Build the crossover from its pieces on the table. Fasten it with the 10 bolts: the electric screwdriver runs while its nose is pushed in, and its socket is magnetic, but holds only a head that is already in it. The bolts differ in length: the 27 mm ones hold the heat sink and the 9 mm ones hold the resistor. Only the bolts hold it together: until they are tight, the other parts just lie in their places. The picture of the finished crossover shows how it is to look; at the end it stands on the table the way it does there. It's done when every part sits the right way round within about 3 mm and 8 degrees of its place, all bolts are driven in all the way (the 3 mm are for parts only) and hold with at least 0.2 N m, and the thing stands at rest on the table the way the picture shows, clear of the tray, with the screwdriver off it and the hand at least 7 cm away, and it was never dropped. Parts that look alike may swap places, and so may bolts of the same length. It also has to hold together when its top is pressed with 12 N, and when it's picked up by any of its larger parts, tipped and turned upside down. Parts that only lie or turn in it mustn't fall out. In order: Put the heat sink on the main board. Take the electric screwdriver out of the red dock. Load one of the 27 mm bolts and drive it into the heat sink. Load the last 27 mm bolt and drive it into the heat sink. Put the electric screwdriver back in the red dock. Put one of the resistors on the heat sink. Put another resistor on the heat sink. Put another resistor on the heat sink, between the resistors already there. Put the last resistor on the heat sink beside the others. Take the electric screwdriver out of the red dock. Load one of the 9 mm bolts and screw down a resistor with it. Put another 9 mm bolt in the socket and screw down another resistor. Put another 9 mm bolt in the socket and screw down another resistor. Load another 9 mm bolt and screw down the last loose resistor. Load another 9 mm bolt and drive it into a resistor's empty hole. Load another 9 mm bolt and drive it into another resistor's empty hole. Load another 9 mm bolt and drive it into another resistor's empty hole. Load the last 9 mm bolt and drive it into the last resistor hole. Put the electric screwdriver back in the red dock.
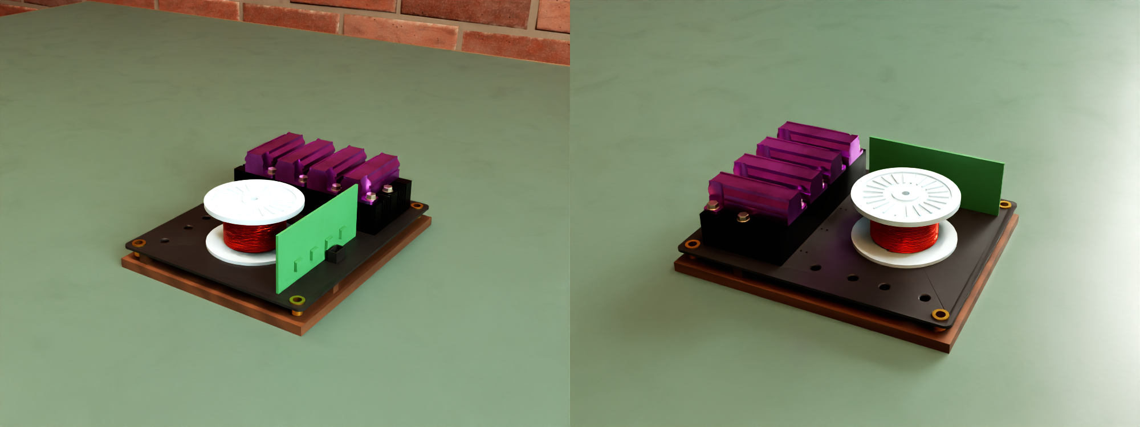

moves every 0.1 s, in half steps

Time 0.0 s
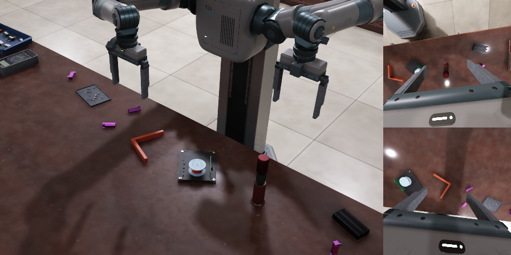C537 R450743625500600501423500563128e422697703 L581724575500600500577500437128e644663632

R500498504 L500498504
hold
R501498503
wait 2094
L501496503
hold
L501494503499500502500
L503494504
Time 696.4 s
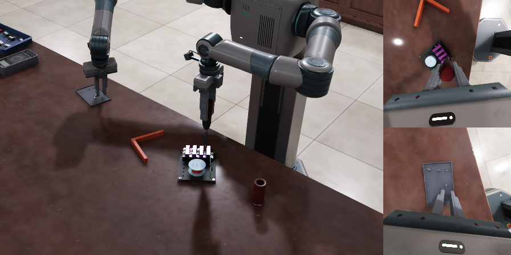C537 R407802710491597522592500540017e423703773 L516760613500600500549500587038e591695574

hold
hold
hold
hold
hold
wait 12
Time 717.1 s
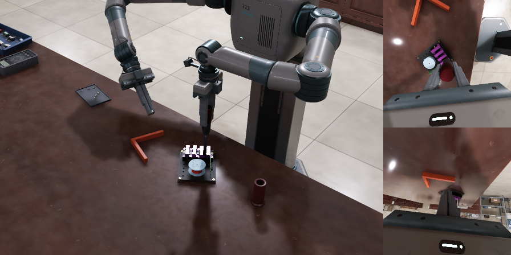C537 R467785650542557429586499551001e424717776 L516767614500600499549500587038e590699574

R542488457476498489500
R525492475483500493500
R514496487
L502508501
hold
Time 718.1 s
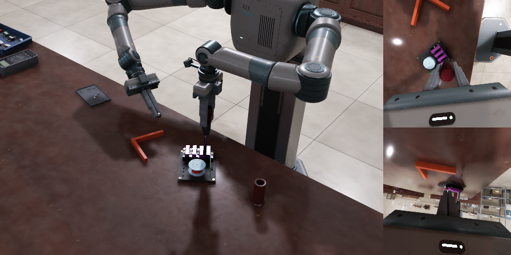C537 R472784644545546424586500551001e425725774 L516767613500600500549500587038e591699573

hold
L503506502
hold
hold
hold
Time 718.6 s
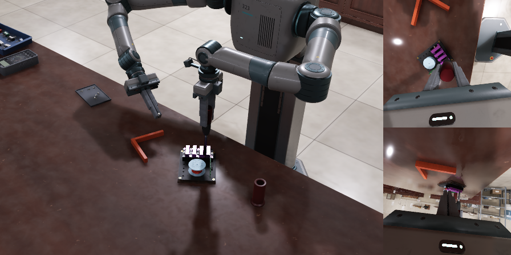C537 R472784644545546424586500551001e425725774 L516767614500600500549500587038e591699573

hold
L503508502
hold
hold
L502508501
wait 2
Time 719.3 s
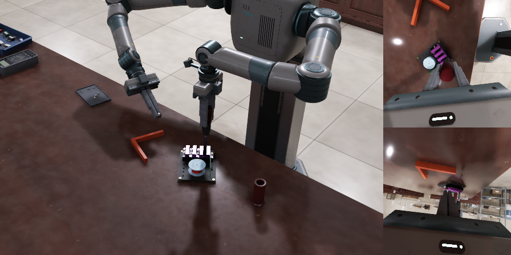C537 R472784644545546424586500551001e425725774 L516767614500600499549500587038e590700573

hold
hold
hold
hold
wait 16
L503508502501494503500
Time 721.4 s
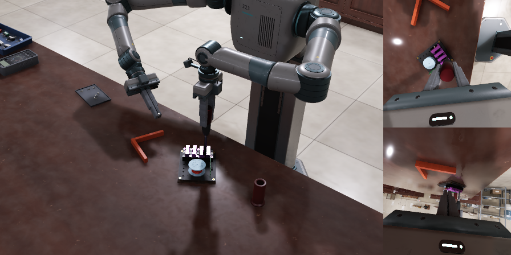C537 R472784644545546424586500551001e425725774 L516767614501600500549500587038e590700574

L503502502501488503500
L503472502
L502442501
L502428501500498500500
R502496501 L503428502
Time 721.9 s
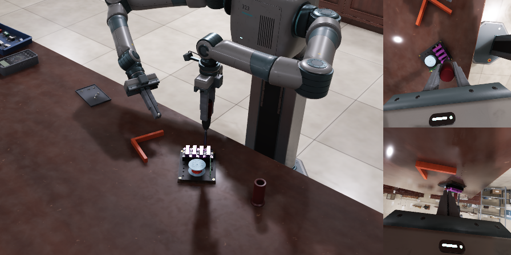C537 R472784644545546424586500551001e425725774 L516759613500600500544500590038e591696573

L505454503
L503476502
hold
hold
hold
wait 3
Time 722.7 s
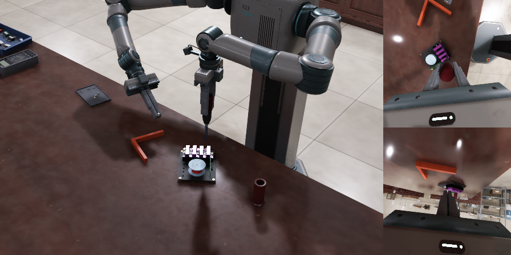C537 R472784644545546424586500551001e425725774 L516755614500600500544500590038e591693574

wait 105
L497494505
L488492509500502500500
L471486523500504500500
L453482535500506500500
L433474550499508502500
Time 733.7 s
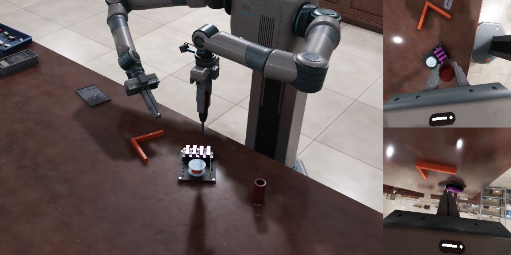C537 R472784644545546424586500551001e425725774 L512754617501600500545500589038e585692576

L419470558499510502500e410478541
L410466562501510503500
L406466564501510503500
L408466565501510503500
L409466564499512502500
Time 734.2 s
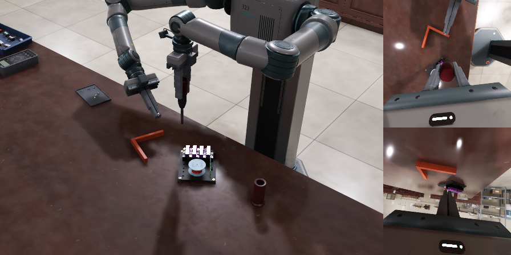C537 R472784644545546424586500551001e425725774 L492748629500600500551500586038e565687586

L415470562499512502500
L419474558499510502500
L436486549
L454498536501506503500
L475506520
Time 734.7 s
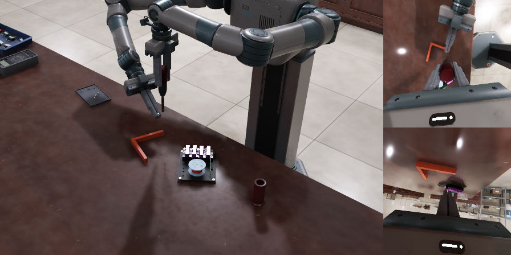C537 R472784644545546424586500551001e425725774 L476744641500600500557500582038e549685599

L490508510
L500504504500500500500
L503502502
hold
hold
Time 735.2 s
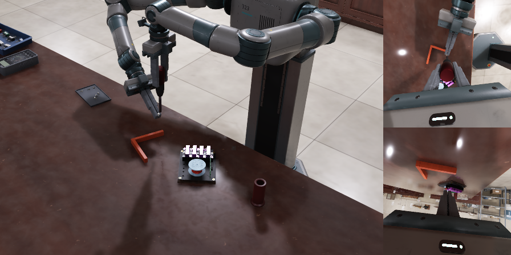C537 R472784644545546424586500551001e425725774 L474746642500600500558500582038e548686600

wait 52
R504496500
R508492498
R511488497
R513484493
R512484495
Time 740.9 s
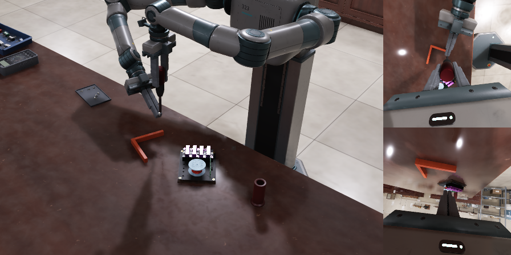C537 R473783643545546424586500551001e425724773 L474746642500600500558500582038e548686600

R511488497
R505488498
R504490500
R503490499
R503490499
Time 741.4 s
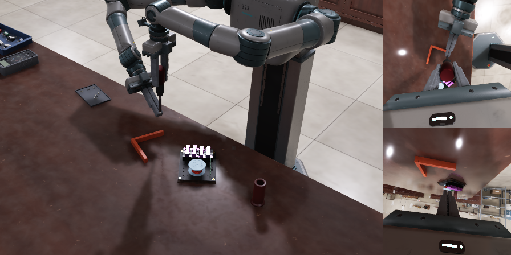C537 R473781643545546424586500551001e424722773 L474745642500600500558500582038e548686600

hold
R503494499
R503496499
R504498500
hold
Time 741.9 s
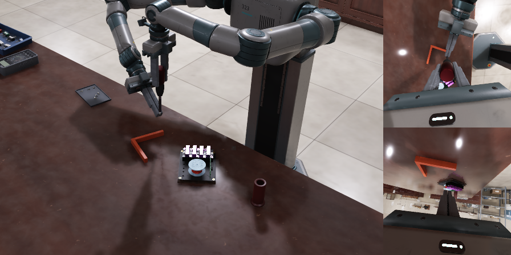C537 R473781643545546424586500551001e424722773 L474745642500600500558501582038e548686600

R504496500
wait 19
R504496500
R504498500
R504500500
hold
R504498500
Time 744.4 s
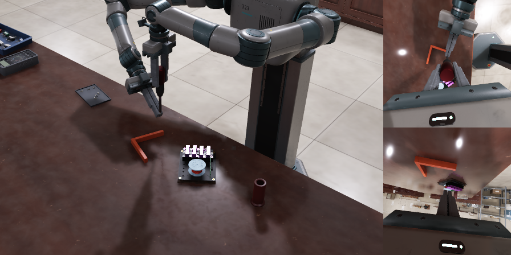C537 R473782643545546424586500551001e424722773 L474746642500600500558500582038e548686600

R507496499
R507494499
R507492499
R504492500
hold
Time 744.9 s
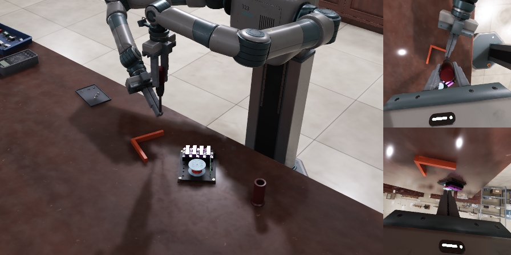C537 R474781643545546424586500551001e424722772 L474746642500600500558500582038e548686600

hold
R504498500
R504500500
hold
L502496501
hold
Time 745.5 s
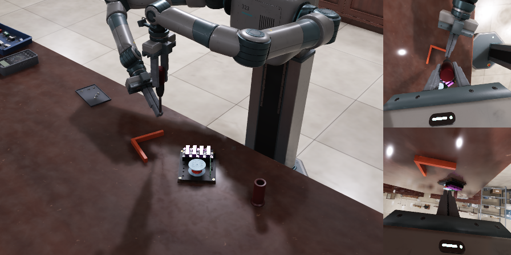C537 R474781643545546424586500551001e424722772 L474746642500600500558500582038e548686600

hold
hold
hold
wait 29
R503500499500498500516
hold
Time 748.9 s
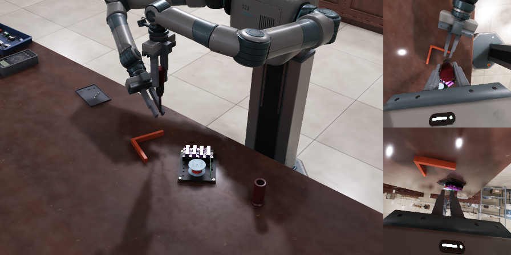C537 R474781643546546424586500552017e424722772 L474746642500600500558500582038e548686600

R503498499
hold
hold
hold
R503498504 L505496498
R500498509 L507494495
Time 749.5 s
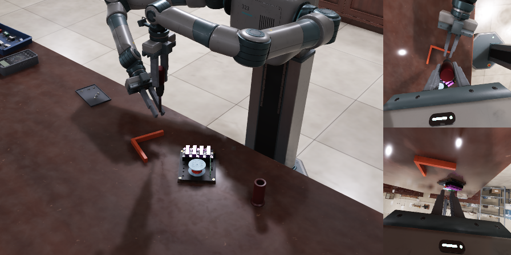C537 R474781643546546424585500552017e425723773 L474746642500600500558500582038e548686600

R492498518501500503500 L514494487
R481500533502498505500 L525496475
R469502547505494512500e506486538 L542502462
R456504558508488518500 L562508448
R448504565511482525500 L578516438
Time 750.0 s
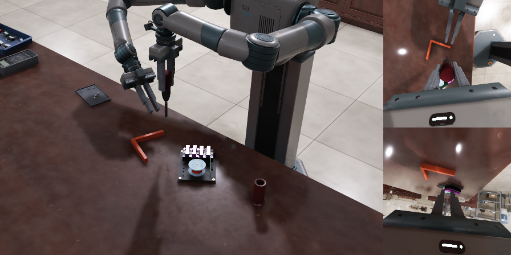C537 R467782651546551427583505555017e426721780 L482747635499600500558501582038e554687594

R440508570515476531500 L591522432
R436512572517474535500 L597528430e592518435
R432516572518472538500 L599530430
R428518570518474538500 L597532433
R428520572518474538500 L590534438
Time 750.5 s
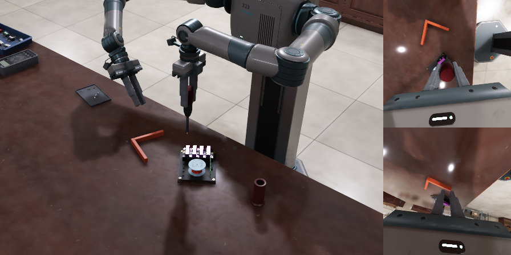C537 R453785666542570443568517571017e427714786 L502753620499600500558501582038e574691580

R428516572518474538500 L572532449
R427512573518472538500 L550530464
R427510573518472538500 L531524478
R423510571520472539500 L515518490
R425510572519474540500 L506510497
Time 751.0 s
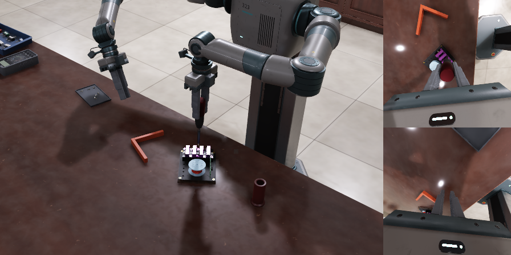C537 R436788682530586460546523586017e428711791 L510760614500600500558500582038e586695575

R426512571517474539500
R428512572517474539500
R428512572518472538500
R426510571520472539500
R424508570518474538500
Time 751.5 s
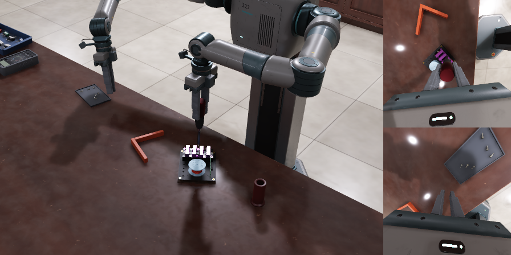C537 R420791697511596476521522595017e430709795 L510760614500600500558500582038e586696575

R424508570518474538500
R424508570517474539500
R425508568517472539500
R425506568517474539500
R426504566518474538500
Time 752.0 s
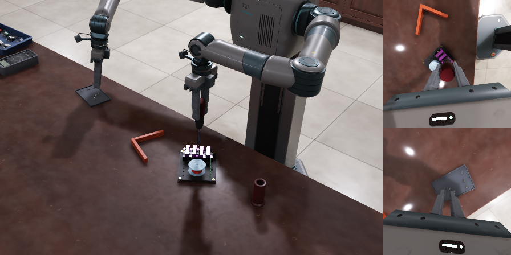C537 R403794711487598487497513599017e432708800 L510760614500600500558500582038e586696575

R430504564518474538500
R438508557515476534500
R448518547512482527500
R461526533509486521500
R477532521
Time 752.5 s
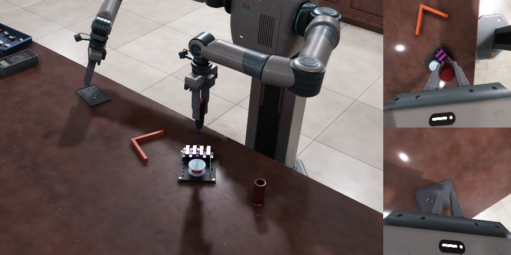C537 R390798722468595493481501598017e435708805 L510760614500600500558500582038e586696575

R490530510503496506500
R498524503
R502516501
hold
hold
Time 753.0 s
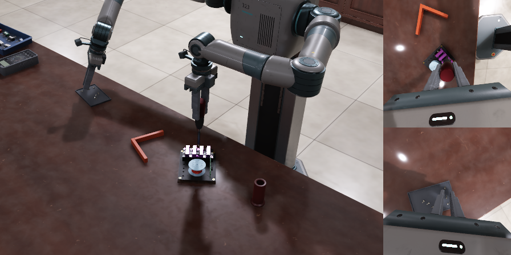C537 R389802723467594494480500598017e434709804 L510760614500600500558500582038e586696575

R503498502
hold
hold
hold
hold
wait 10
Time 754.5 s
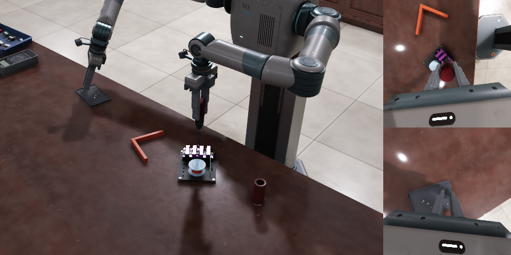C537 R389802723467594494480500598017e434709804 L510760614500600500558500582038e586696575

hold
hold
hold
hold
hold
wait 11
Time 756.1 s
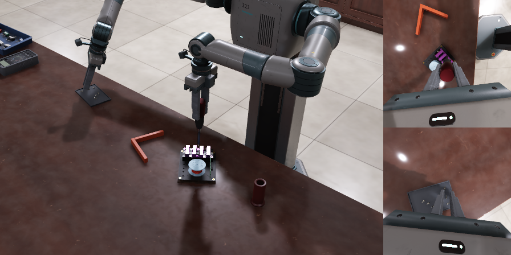C537 R389802723467594494480500598017e434709804 L510760614500600500558500582038e586696575

hold
hold
hold
hold
hold
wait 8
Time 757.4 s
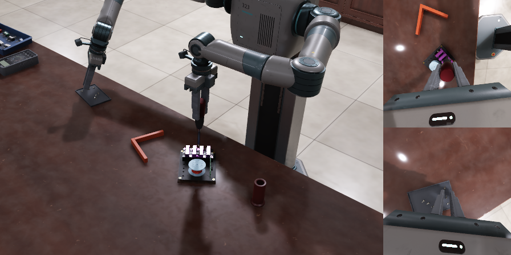C537 R389802723467594494480500598017e434709804 L510760614500600500558500582038e586696575

hold
hold
hold
hold
hold
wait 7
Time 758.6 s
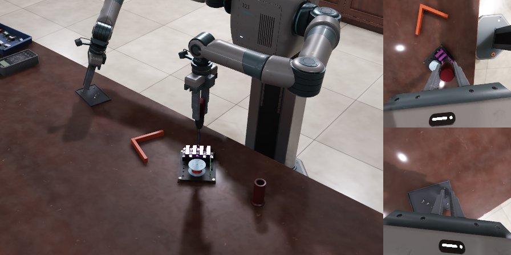C537 R389802723467594494480500598017e434709804 L510760614500600500558500582038e586696575

hold
hold
hold
hold
hold
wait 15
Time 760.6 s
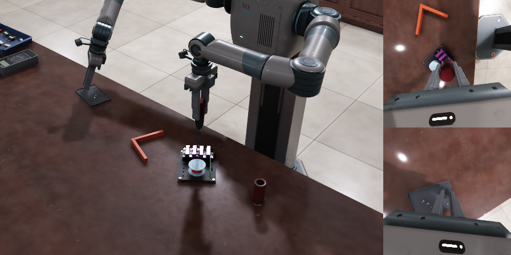C537 R389802723467594494480500598017e434709804 L510760614500600500558500582038e586696575

hold
hold
hold
hold
hold
hold
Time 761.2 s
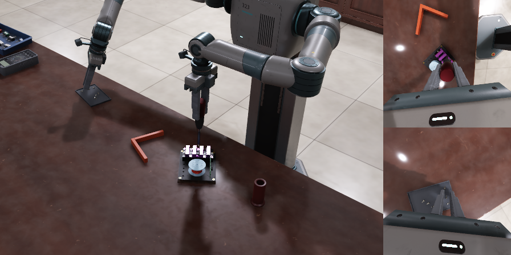C537 R389802723467594494480500598017e434709804 L510760614500600500558500582038e586696575

hold
hold
hold
hold
hold
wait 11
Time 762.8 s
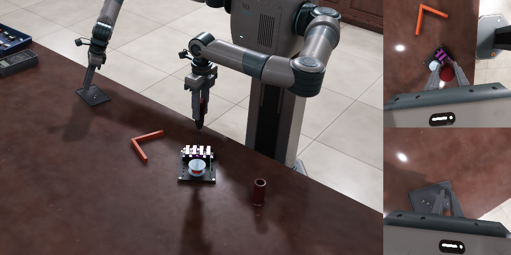C537 R389802723467594494480500598017e434709804 L510760614500600500558500582038e586696575

hold
hold
hold
hold
hold
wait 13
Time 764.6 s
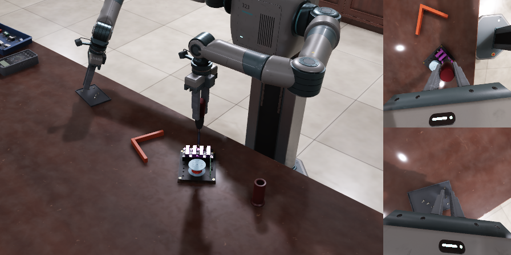C537 R389802723467594494480500598017e434709804 L510760614500600500558500582038e586696575

hold
hold
hold
hold
hold
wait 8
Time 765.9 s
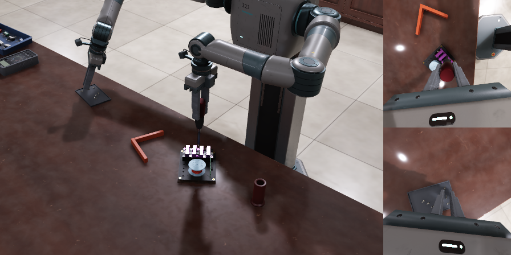C537 R389802723467594494480500598017e434709804 L510760614500600500558500582038e586696575

hold
hold
hold
R503498499499500502491 L504498500
L503502502
R502498501 L503508502
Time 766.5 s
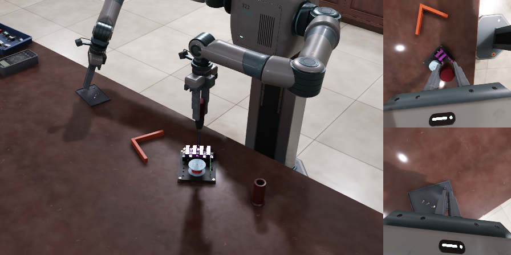C537 R389802723466594493480500598007e434709804 L510761614500600500558500582038e586696575

R502498501 L502514501
R502502501 L502516501
R502506501 L503512499
R502510501 L503506499
R502510501 L504502500
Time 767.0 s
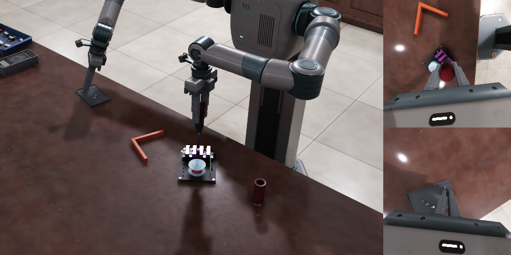C537 R389804723466594493480500598007e434709804 L510764614500600500558500582038e586698575

R500510500 L503500502
hold
L502498501
R503498499
R503498499500500500493
hold
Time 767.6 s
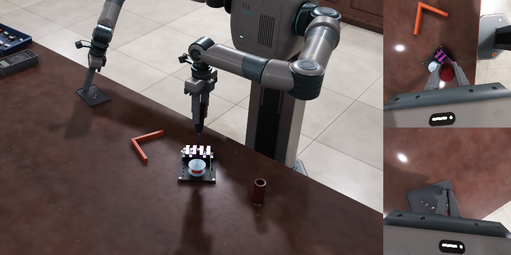C537 R389805723466594493480500598000e434710804 L510764614500600500558500582038e586698575

L502498501
hold
hold
hold
hold
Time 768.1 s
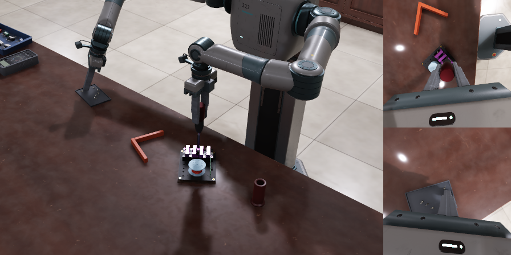C537 R389805723466594493480500598000e434710803 L510764614500600500558500582038e585699575

hold
hold
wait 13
R502498501500500500514
R502498501500500500509 L504500500
L504504500
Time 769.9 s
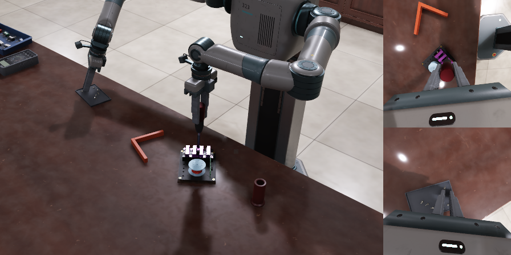C537 R389805723467594493480500598008e434710803 L510765614500600500558500582038e586699575

L504508500
L504510500
R502494501 L503510502
R503488499
R503482499 L502508501
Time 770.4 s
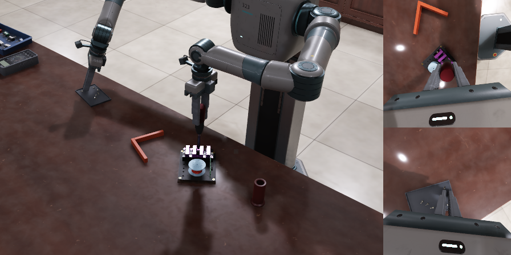C537 R389804723467594493480500598008e434710804 L510766614500600499558501582038e586700575

R504478497
R504480497
R501484498500502500510
R500494500
R500500500 L503508502
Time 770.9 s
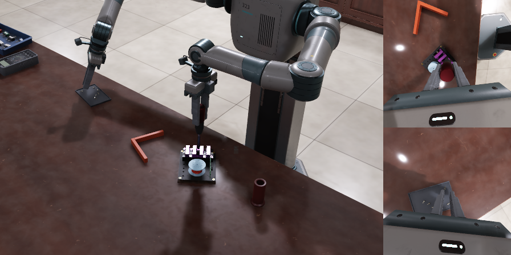C537 R389802722466594493480500598018e434709804 L510766614500600499558501582038e585700575

R503504499
hold
hold
L502506501
hold
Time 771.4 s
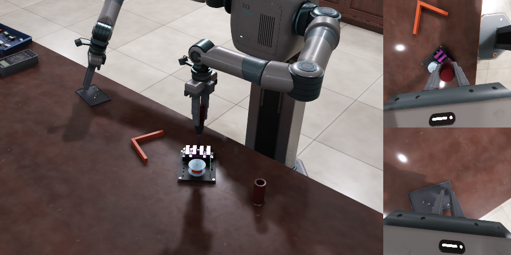C537 R389802722466594493481500598018e434709804 L510766614500600499558501582038e585700575

hold
hold
L503506499
L503508499
hold
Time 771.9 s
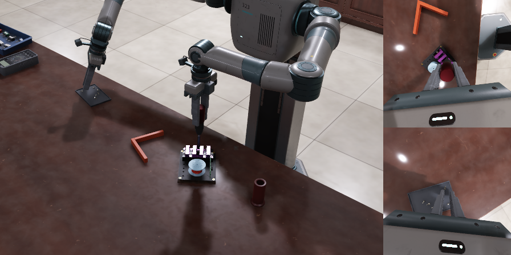C537 R389802722467594493481500598018e434709804 L510767614500600500558500582038e585700575

hold
hold
hold
hold
hold
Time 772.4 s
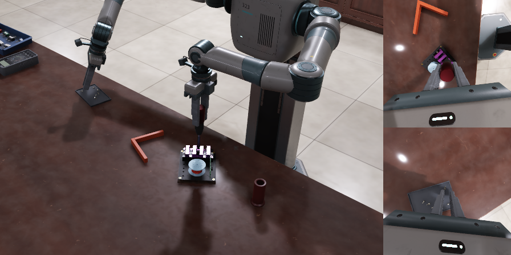C537 R389802722467594493481500598018e434709804 L510767614500600500558500582038e585700575

L503506502
hold
hold
L503508499
hold
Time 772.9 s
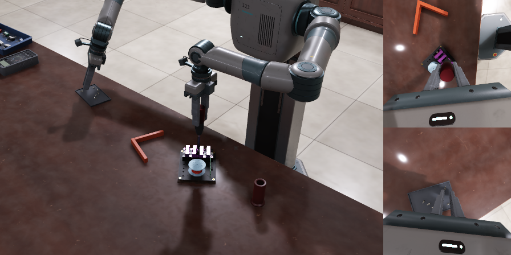C537 R389802722467594493481500598018e434709804 L510767614500600499558501582038e586700575

hold
L502506501
hold
hold
hold
